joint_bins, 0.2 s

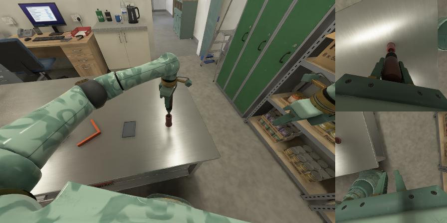R joints 47 63 -25 118 124 -132 67, 436 -351 293, 19 7 -98, 35 -94 0, 20. L joints 79 15 -74 73 111 -118 -7, 547 79 206, 0 0 -100, -98 19 0, 37. Torso joints 355. Base. Head 10 50. Camera 136 13 627, 63 11 -77, 17 -98 0

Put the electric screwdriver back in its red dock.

128 128 128 128 128 128 128 46 120 126 128 123 116 136 120 63 128 128 128 128 128 128
